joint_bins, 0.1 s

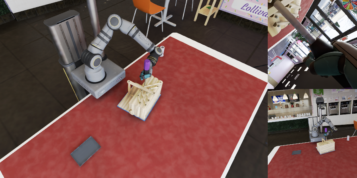R joints -92 46 -56 103 -40 87 33, 371 95 268, -35 -94 -7, 94 -34 -4, 0, tips 30 55 85, 16 29 61, 4 28 60. Torso joints 516. Base. Camera 761 -390 946, -40 46 -79, 74 67 1

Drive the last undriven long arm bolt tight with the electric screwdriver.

128 128 128 128 128 128 128 0 128 128 128 128 128 128 129 129 128 128 128 128 128
